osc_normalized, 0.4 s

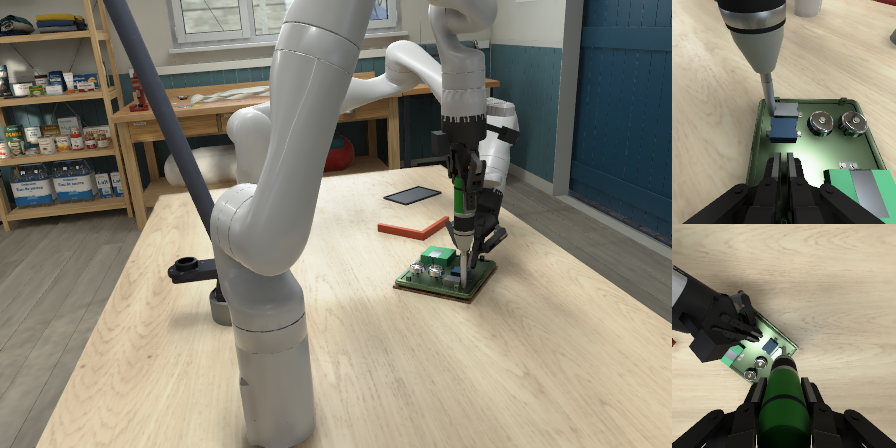R 424 -50 959, 3 0 -100, 0 -100 0, 37. L 463 22 801, -44 -52 -73, -76 64 0, 6. Camera 71 -945 1265, 12 93 -34, 99 -16 -7

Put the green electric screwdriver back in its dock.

[0.004, -0.149, 0.226, 0.000, 0.000, 0.000, 0.34, 0.002, -0.006, 0.031, 0.000, 0.000, 0.000, 0.81]
